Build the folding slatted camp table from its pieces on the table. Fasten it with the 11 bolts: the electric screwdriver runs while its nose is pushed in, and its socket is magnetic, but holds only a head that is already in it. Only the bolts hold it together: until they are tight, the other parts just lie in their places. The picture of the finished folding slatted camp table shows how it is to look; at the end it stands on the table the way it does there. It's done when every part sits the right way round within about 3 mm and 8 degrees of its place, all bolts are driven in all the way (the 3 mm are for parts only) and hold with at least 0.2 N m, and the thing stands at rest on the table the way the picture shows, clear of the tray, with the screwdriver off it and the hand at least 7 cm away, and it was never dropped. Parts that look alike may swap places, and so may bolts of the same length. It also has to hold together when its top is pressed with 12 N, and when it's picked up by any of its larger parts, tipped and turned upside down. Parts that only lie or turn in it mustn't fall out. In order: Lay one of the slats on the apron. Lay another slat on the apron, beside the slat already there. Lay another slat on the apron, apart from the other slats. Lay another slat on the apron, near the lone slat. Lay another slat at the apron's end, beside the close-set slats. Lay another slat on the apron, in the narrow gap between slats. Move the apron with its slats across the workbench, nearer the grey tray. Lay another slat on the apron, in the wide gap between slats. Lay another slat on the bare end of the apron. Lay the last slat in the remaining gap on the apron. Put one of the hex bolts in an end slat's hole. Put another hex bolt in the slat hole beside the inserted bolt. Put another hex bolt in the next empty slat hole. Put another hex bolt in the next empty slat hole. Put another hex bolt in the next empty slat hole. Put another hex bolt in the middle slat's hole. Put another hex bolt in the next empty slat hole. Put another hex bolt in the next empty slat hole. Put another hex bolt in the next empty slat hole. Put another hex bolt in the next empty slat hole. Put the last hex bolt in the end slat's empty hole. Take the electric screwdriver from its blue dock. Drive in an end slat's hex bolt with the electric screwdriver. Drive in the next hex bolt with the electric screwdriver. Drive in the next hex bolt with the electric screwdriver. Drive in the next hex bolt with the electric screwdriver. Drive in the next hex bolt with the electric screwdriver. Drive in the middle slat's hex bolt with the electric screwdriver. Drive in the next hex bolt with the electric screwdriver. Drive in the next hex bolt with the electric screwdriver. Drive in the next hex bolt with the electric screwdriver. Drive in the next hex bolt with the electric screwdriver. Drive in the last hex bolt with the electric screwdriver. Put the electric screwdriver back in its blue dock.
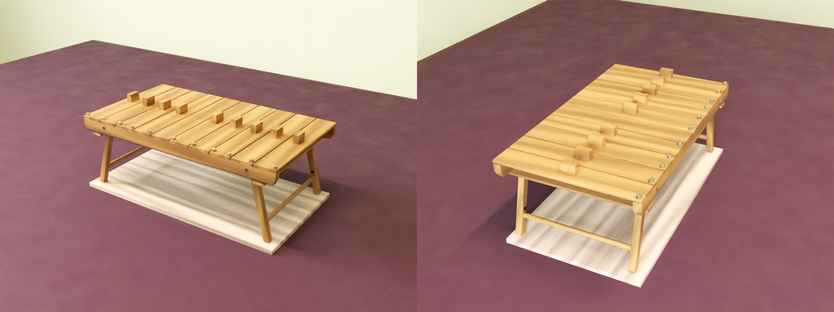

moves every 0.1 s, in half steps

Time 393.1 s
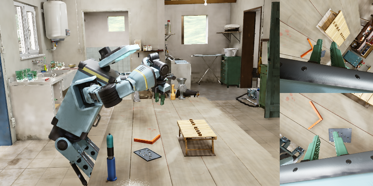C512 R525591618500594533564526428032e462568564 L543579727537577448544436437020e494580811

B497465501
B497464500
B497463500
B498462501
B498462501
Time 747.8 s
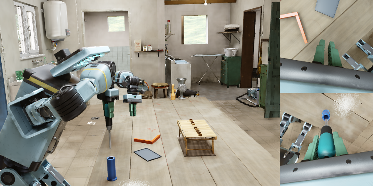C512 R462587543500600499565499424031e437554473 L485618647500594466423478440010e437566724

L498500577
L498498564
L500500542
L499502520
L499500506
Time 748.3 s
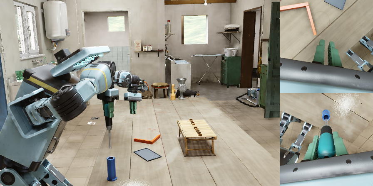C512 R462587543500600499565499424031e437554473 L485618659500594466423478440010e429568731

hold
hold
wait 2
B502502500
B505506500
B508511500
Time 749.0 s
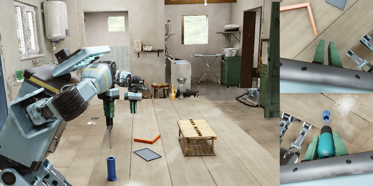C512 R463587544500600499565499424031e438554474 L486618661500594466423478440010e430568732

B511515500
R501498503 L501502503 B514519500
B517522500
B520525500
B522528500
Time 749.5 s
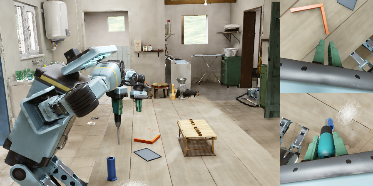C512 R472587556500600499565499424031e447554485 L496618673500594466423478440010e438568742

B523531500
B525533499
B526534499
B527536500
B528537500
